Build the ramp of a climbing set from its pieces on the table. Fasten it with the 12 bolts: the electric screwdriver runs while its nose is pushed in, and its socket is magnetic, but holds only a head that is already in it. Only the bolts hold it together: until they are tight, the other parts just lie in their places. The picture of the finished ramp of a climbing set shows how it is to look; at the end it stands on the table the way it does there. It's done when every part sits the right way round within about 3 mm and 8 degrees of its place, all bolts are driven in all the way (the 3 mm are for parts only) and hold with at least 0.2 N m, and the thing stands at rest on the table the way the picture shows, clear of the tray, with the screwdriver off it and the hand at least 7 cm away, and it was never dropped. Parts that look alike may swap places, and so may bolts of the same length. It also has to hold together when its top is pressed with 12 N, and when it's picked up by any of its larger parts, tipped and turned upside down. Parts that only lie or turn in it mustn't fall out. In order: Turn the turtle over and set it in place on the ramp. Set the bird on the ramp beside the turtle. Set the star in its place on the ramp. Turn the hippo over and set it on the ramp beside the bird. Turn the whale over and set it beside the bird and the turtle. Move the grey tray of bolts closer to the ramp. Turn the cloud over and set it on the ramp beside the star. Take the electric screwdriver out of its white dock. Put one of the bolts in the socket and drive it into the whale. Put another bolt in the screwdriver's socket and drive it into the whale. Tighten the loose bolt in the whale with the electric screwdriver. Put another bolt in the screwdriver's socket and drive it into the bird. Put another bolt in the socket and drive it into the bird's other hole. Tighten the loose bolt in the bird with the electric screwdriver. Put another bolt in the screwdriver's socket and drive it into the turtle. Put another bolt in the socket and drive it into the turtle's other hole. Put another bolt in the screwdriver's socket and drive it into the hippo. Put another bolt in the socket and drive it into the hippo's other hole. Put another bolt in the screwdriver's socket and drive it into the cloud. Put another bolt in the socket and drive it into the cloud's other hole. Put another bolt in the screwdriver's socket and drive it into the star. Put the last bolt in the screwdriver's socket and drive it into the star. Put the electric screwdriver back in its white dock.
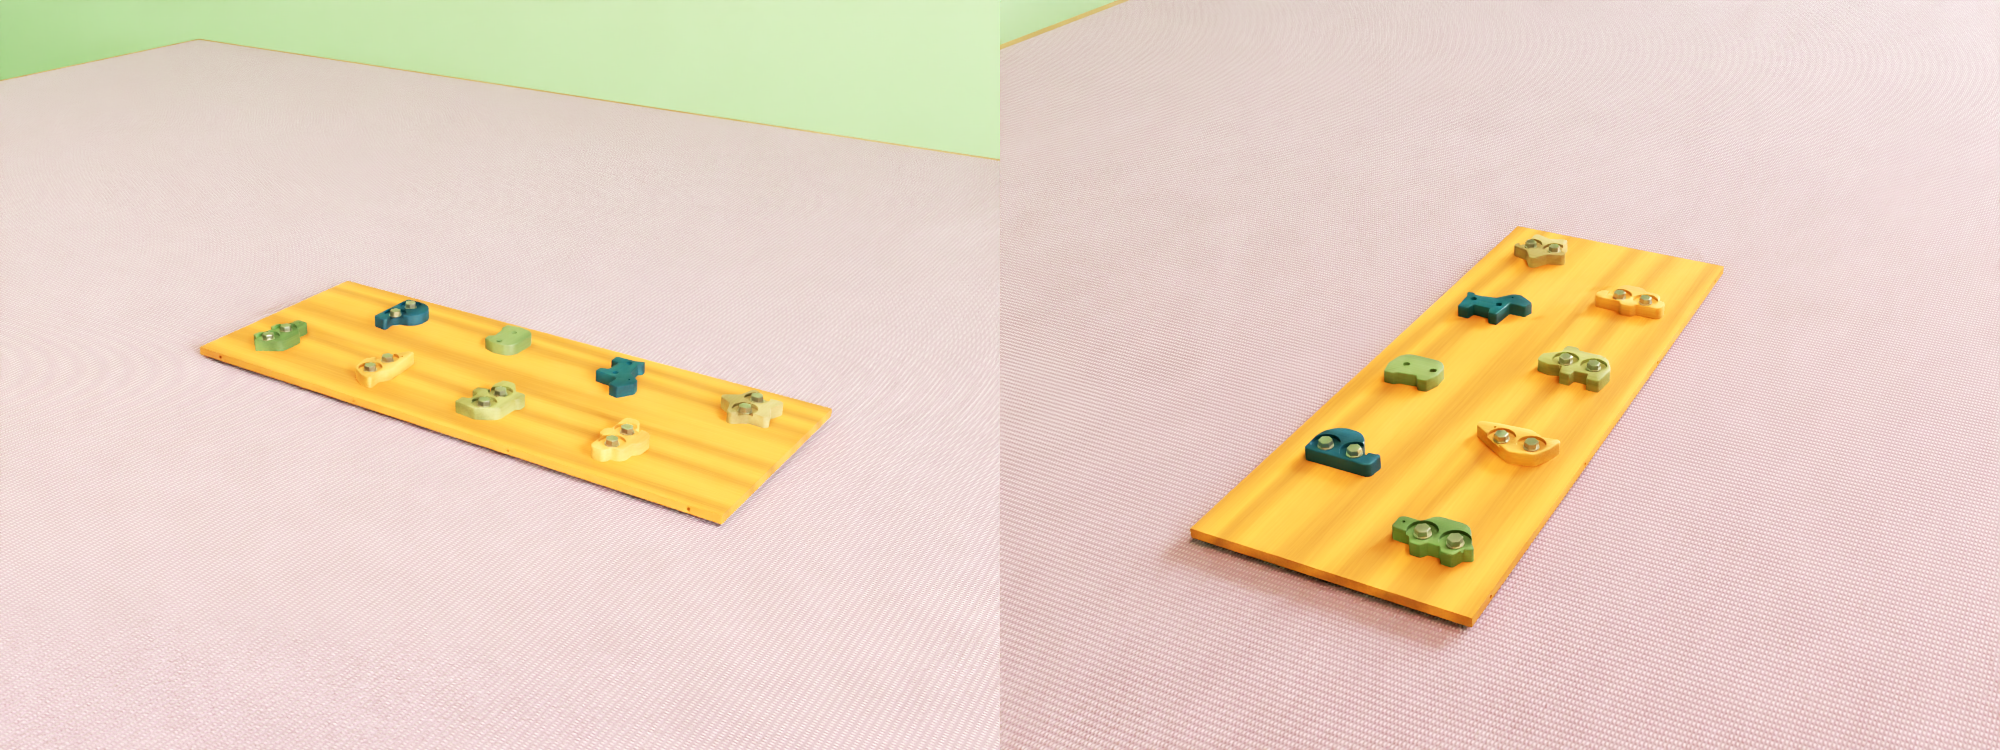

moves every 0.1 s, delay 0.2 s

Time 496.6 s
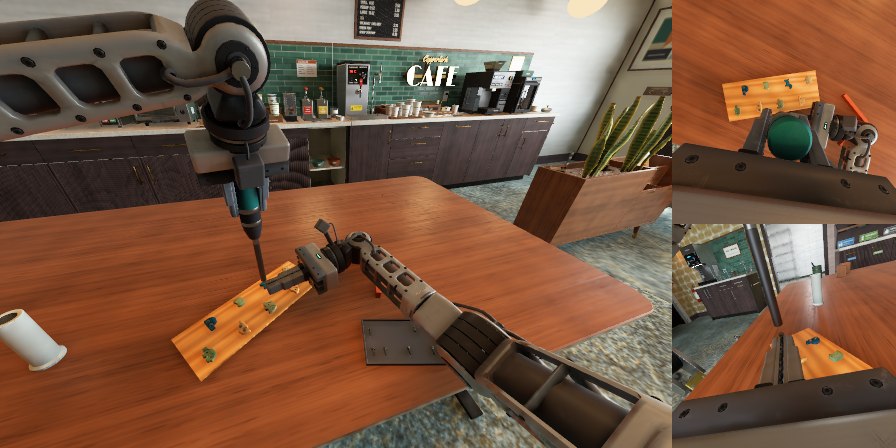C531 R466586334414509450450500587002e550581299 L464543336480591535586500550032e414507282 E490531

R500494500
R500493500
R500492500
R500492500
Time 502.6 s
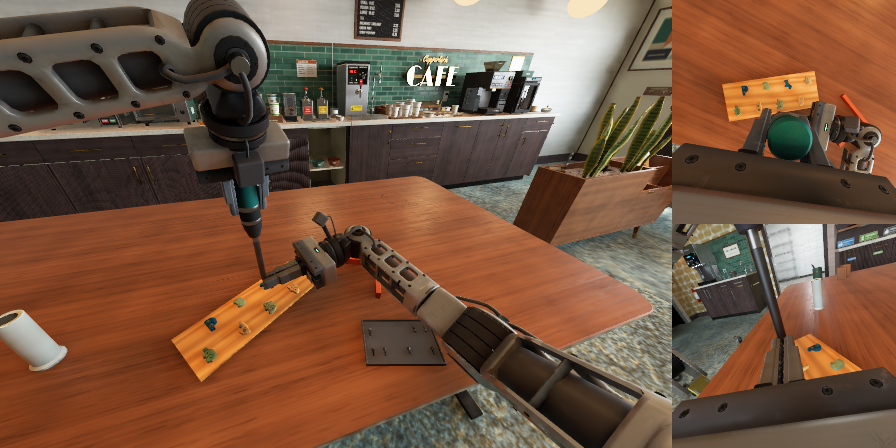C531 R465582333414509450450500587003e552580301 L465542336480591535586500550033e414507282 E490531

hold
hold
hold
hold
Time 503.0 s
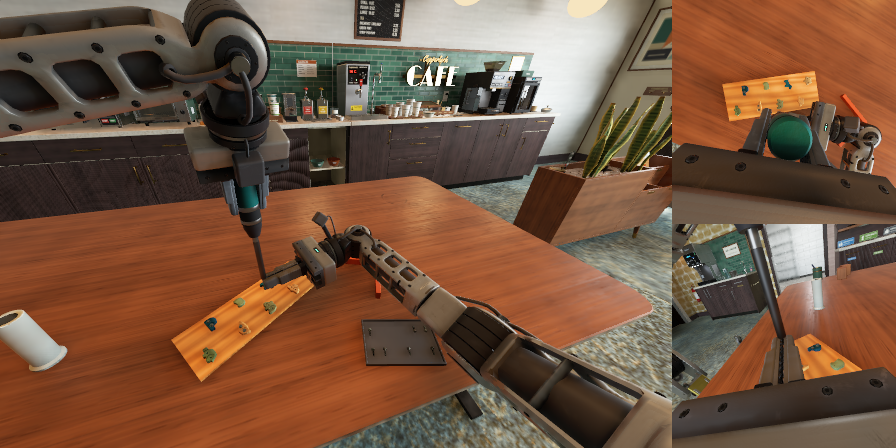C531 R465582333414509450450500587003e552580301 L465542336479591535586500551033e414507282 E490531

hold
hold
hold
hold
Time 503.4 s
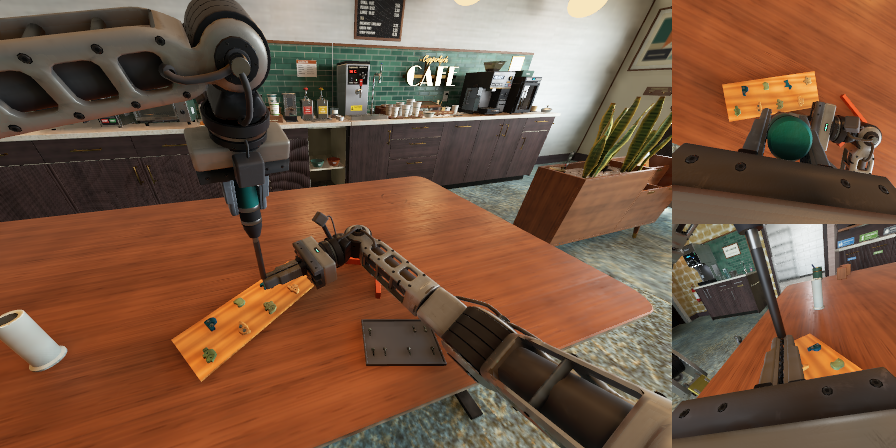C531 R465582333414509450450500587003e552580301 L465542336479591535586500550033e414507282 E490531

hold
hold
hold
hold
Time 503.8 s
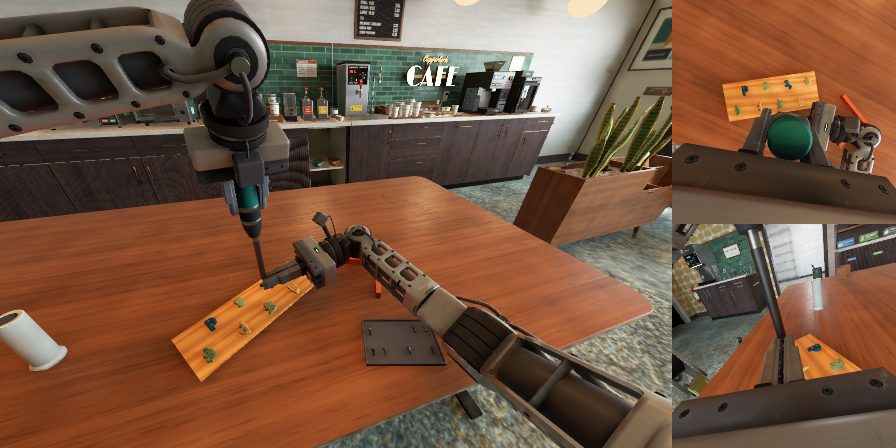C531 R465582333414509450450500587003e552580301 L465542336480591535586500550033e414507282 E490531

R500499500500500501507
R500500500
R500502500
R500503499
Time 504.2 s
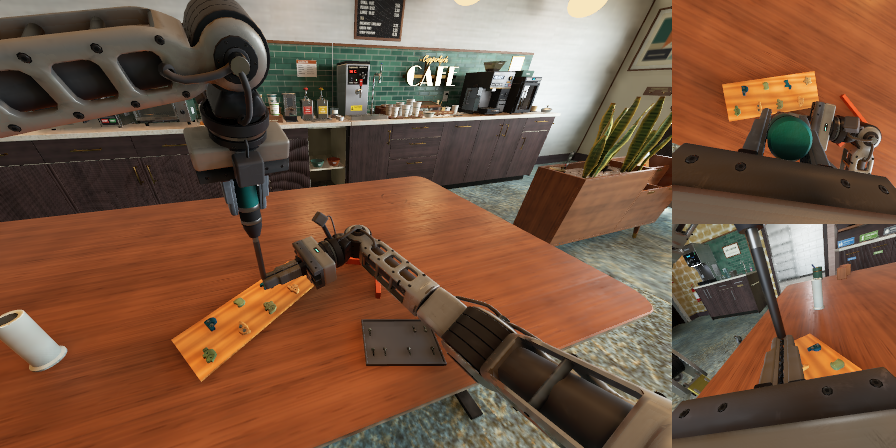C531 R465582333414509450450500587009e552580301 L464542336479591536586500551033e414507282 E490531

R501503499
R501504500
R504505502
R508506505
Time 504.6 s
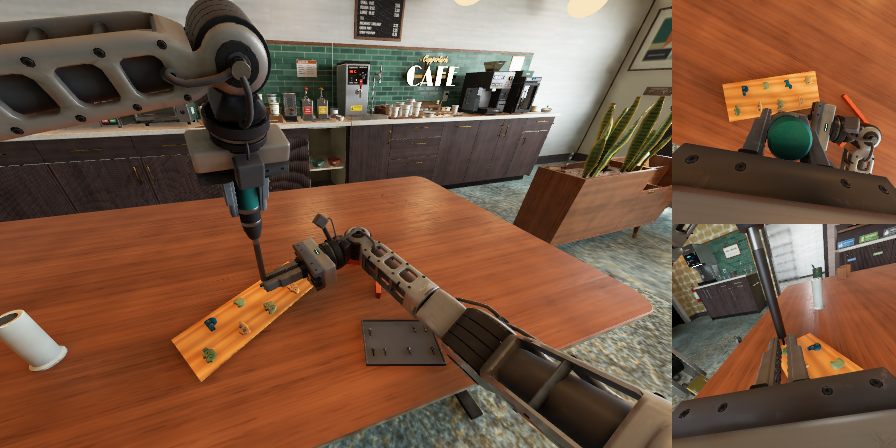C531 R465583333414509450450500587009e552580300 L465543336479591535586500550033e414507282 E490531

R512505507498500496500
R516502509495501489500
R520502508491503481500 L499500499
R525503504488505474500 L496502496
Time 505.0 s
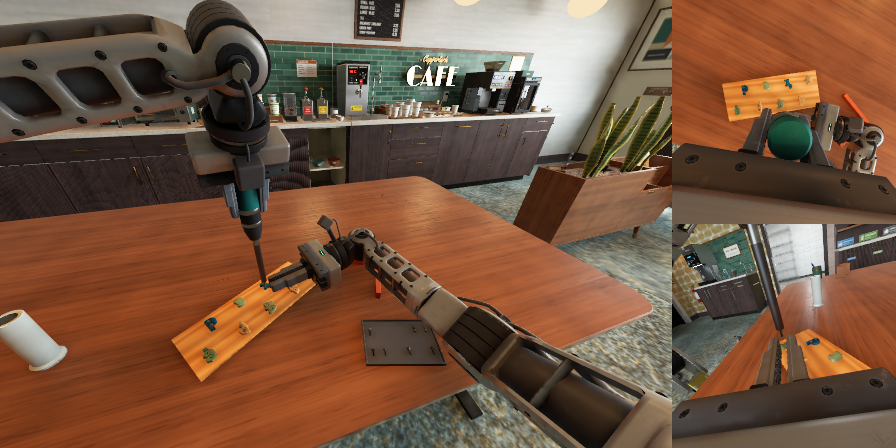C531 R468585335414510450450502587009e553579301 L464544336480591535586500550033e414507282 E490531

R529507497487508469500 L490506490
R532509490487511467500 L481513482
R534510486486513467500 L474518476
R534510485487516467500 L470521472
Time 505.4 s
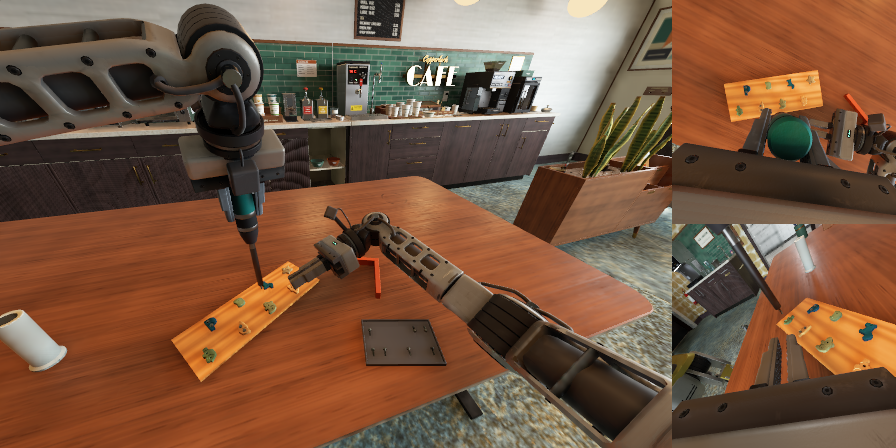C531 R479586337418533453464533587009e564575303 L462545333480591535586500550033e411508281 E490531

R535511485488518468500 L469523470
R535510485489520469500 L470523472
R535510486491522470500 L475521477
R536510485493524471500 L482518483
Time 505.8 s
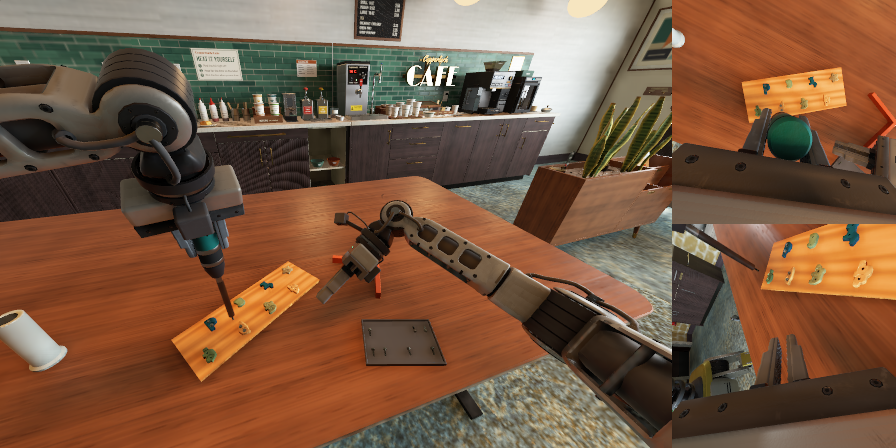C531 R494591330432563462508558581009e582570301 L450555322480591536586500550033e396514272 E490531

R536509484495525472500 L489515490
R535509484496527472500 L496514496
R535508485498529474500 L499511499e499501499
R536508486501530475500e515492492
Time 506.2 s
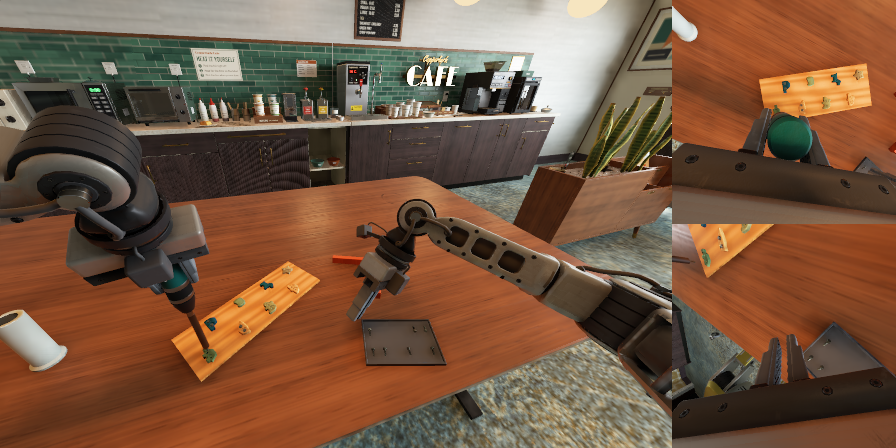C531 R510595324454585475560550562009e594562298 L441563314480591535586500550033e387519265 E490531

R535507487503530477500
R533507487505530478500
R528508490506526482500
R520512492504518489500
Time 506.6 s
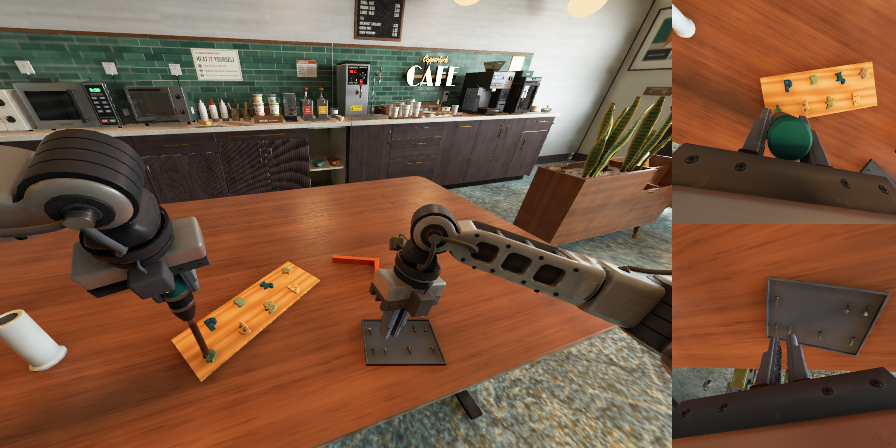C531 R526599317482598491594520526009e601558294 L441566314480591535586500550033e387520264 E490531

R512515495502509494500
R504515498
R500511500
R500506500500500500500
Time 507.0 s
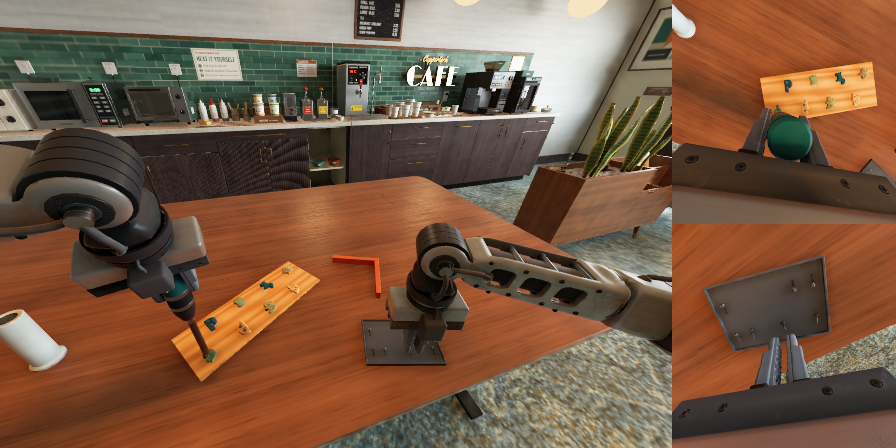C531 R535603314499600500600501499009e604558292 L441566314480591535586500550033e387519264 E490531

hold
hold
hold
hold
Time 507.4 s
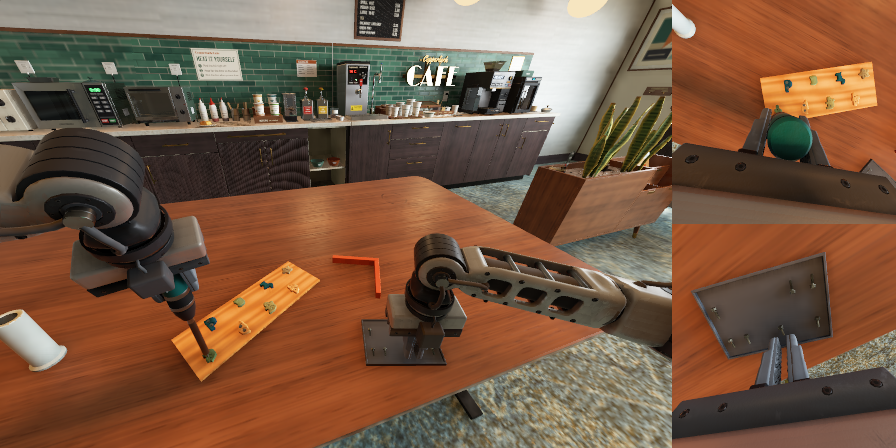C531 R535607313500600500600500498009e604559291 L441566314480591535586500550033e387519264 E490531

hold
hold
hold
hold
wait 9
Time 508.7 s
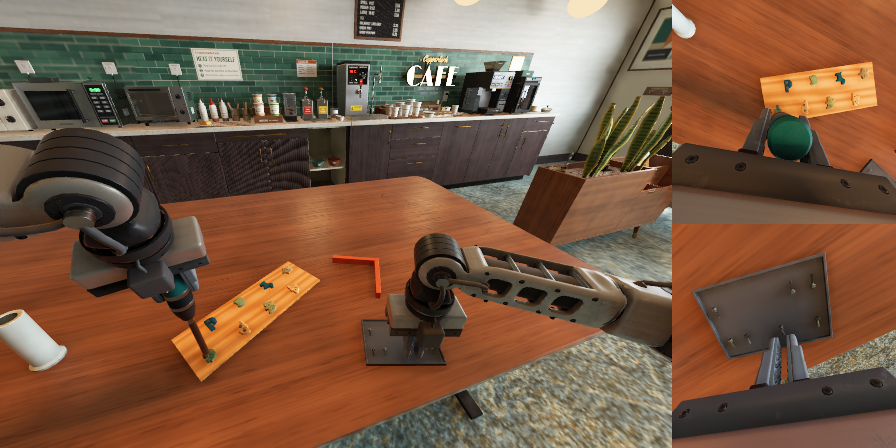C531 R535607314500600500600500498009e604559291 L441566314480591535586500550033e387519264 E490531

hold
hold
hold
hold
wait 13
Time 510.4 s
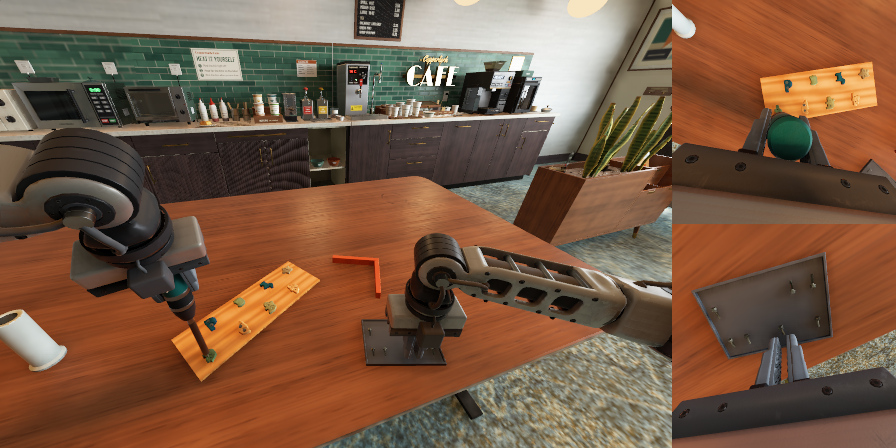C531 R535607314500600500600500499009e604559291 L441566314480591535586500550033e387519264 E490531

hold
hold
hold
hold
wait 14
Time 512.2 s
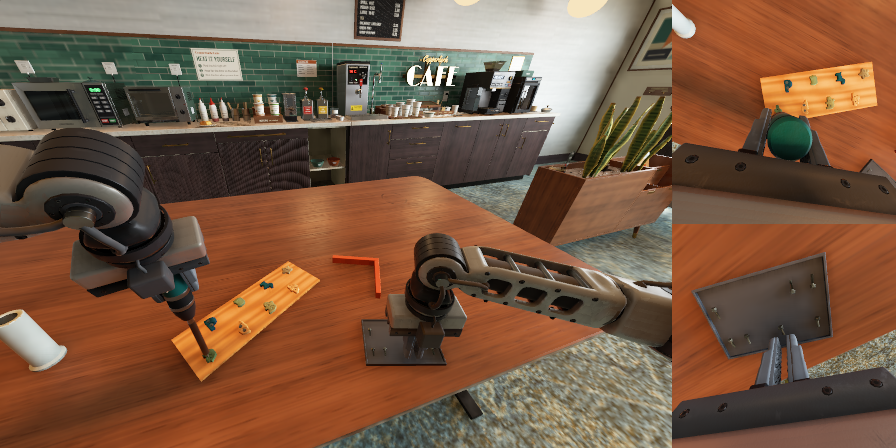C531 R535607314500600500600500499009e604559291 L441566314480591535586500550033e387519264 E490531

hold
hold
hold
hold
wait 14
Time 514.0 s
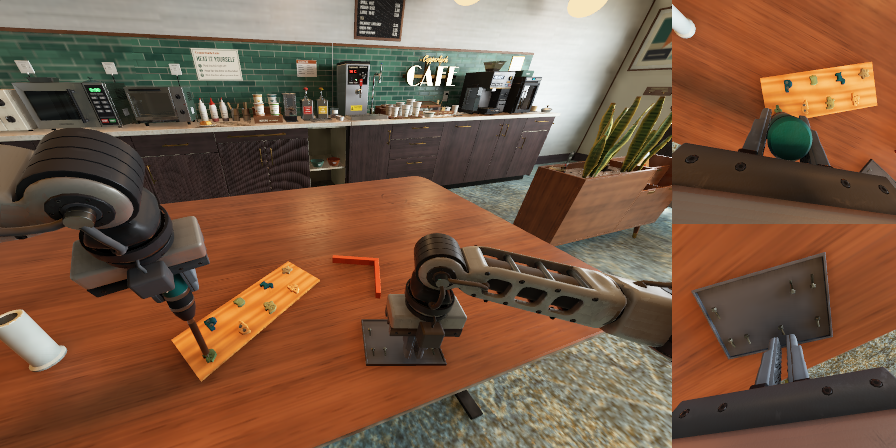C531 R535607314500600500600500499009e604559291 L441566314480591535586500550033e387519264 E490531

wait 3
R500503501500502500500 L500501501
R500507502499503501500 L500502502
R500509502 L500503502500500499500
R501508501500501500500 L500502501
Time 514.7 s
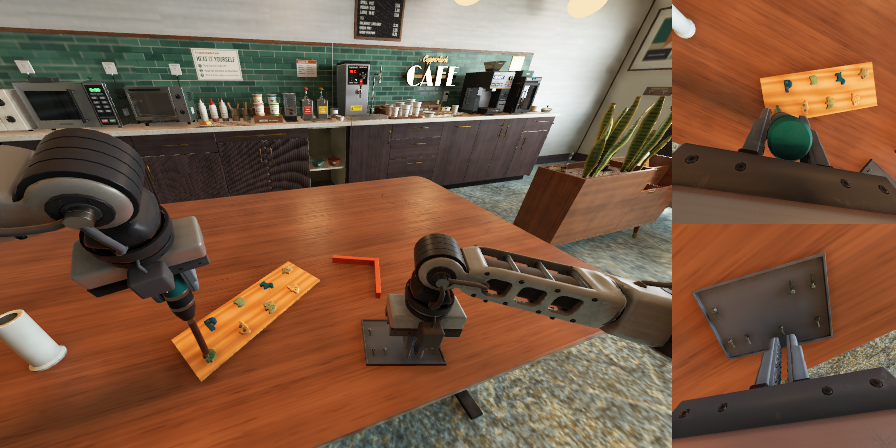C531 R535607314500600501600500497009e603559291 L441566314480591535586500550033e387520264 E490531

R500505500 L499502500
L500501500
R500501500
R500501500500500500497
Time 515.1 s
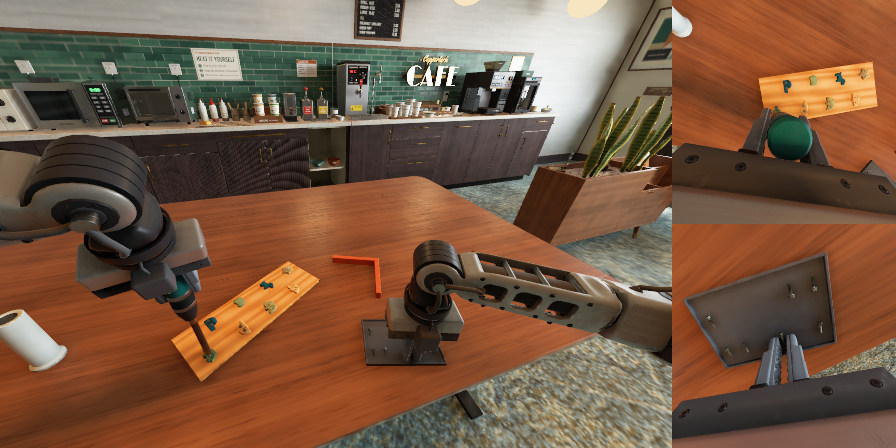C531 R535610314500600500600500495009e604560291 L441568315480592535586499550033e386521264 E490531

hold
R500501499500500500497
hold
hold
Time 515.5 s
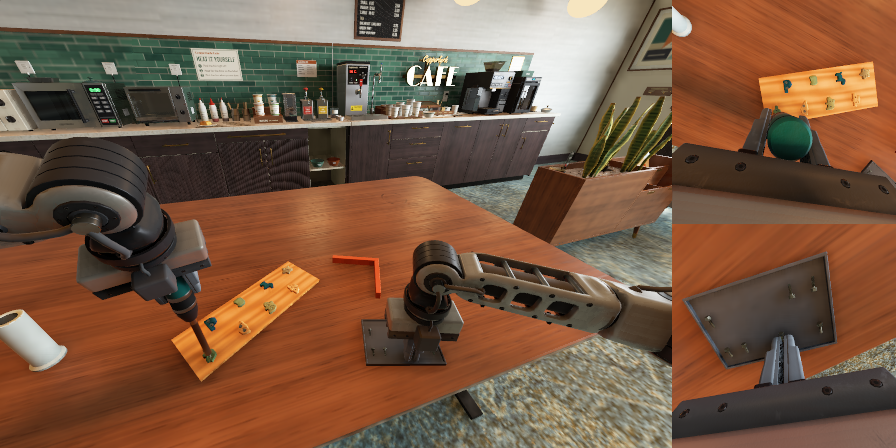C531 R535610314500600500600500495003e603560291 L441568315480592535586499550033e386521264 E490531

R500501500500500500508
hold
hold
hold
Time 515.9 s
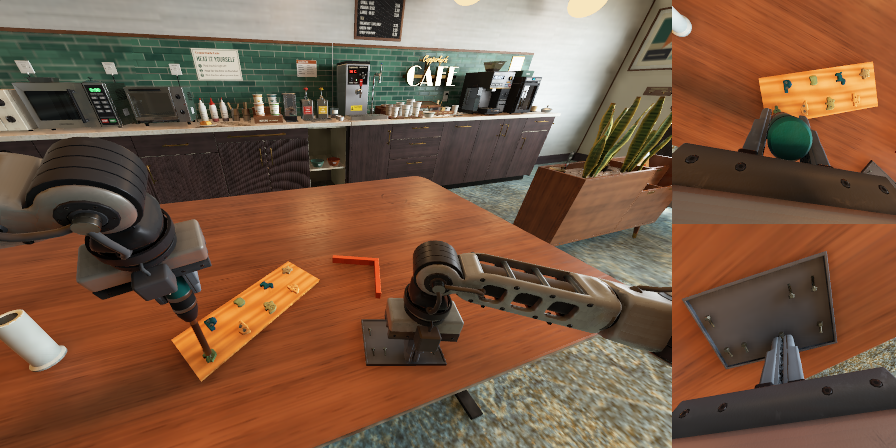C531 R535610314500600500600500495002e604560291 L441568315480592535586499550033e386521264 E490531

L500500500
R500501500500500500508
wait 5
Re498511496 Le500522506
hold
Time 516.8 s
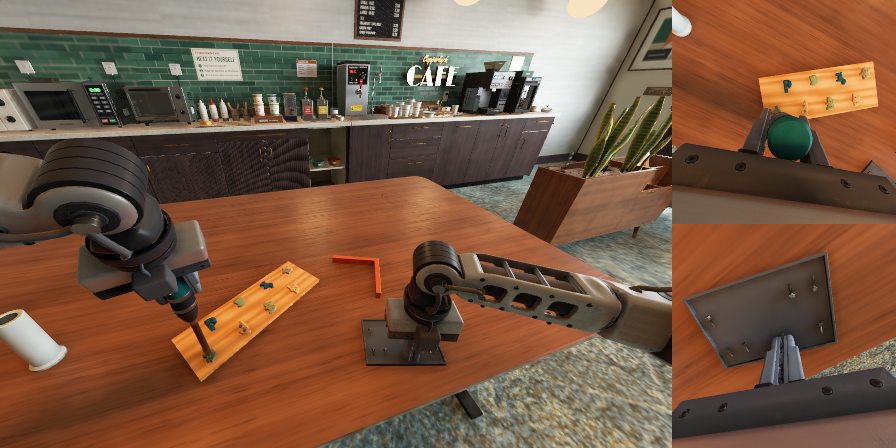C531 R535610314500600500600500495003e603560291 L441568315480592535586499550033e386521264 E490531

hold
hold
R500498500
R500492500 L500499500
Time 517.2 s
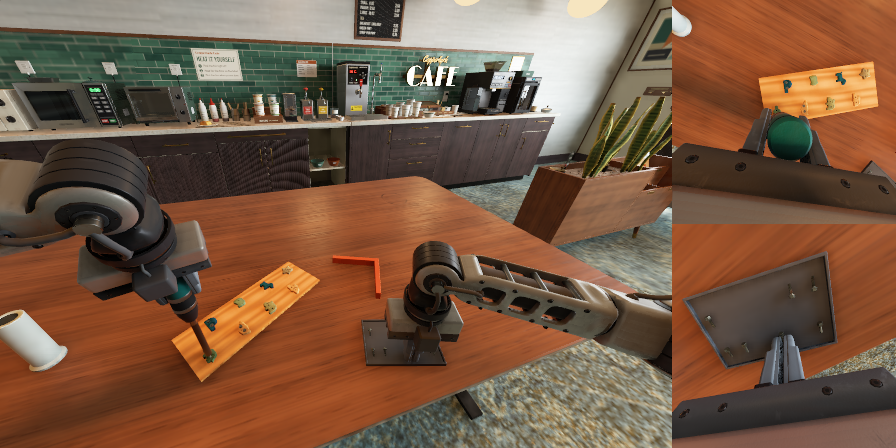C531 R535611314500600500600500495003e603563290 L441568315480592535586499550033e386527266 E490531

R494486502500494502500
R482483504499483506500
R469486507500475508500
R457493511501472510500
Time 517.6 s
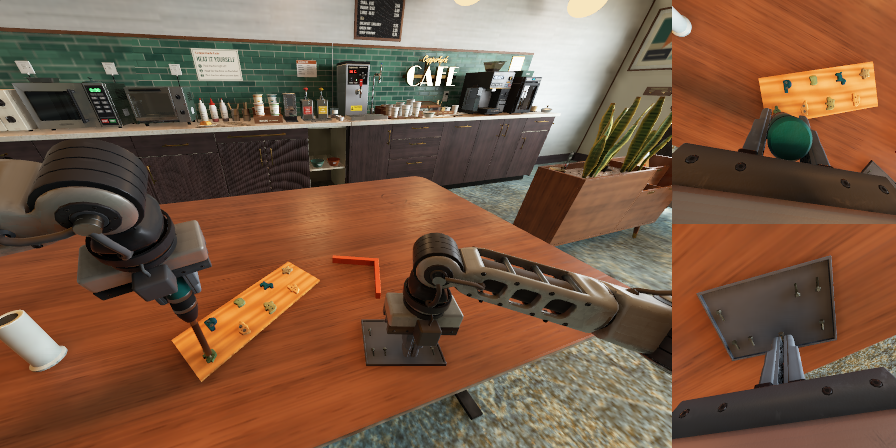C531 R533607315497600500600503502003e602562291 L441568315480592535586499550033e386526266 E490531

R450498512502471511500
R449499512503470511500
R450498512505471512500
R450498513506471512500
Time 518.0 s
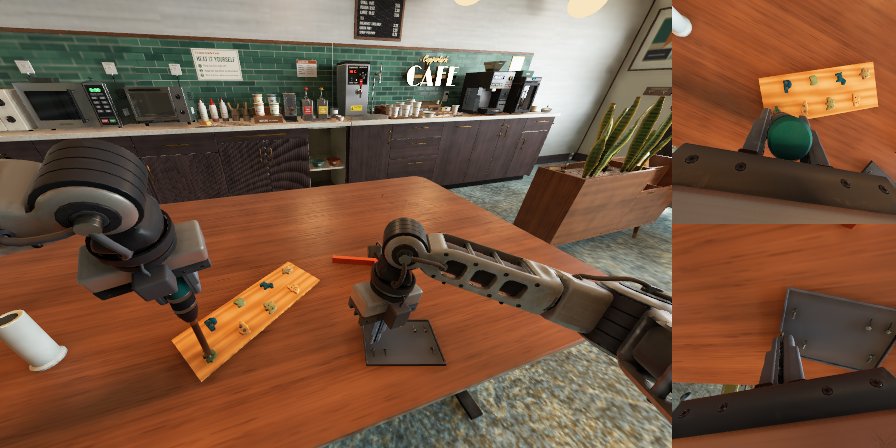C531 R514604319483599497588517544003e592564298 L441568315480592535586499550033e386526266 E490531

R450498514507472512500
R450498515508472512500
R450497515509472512500
R449497515510473512500
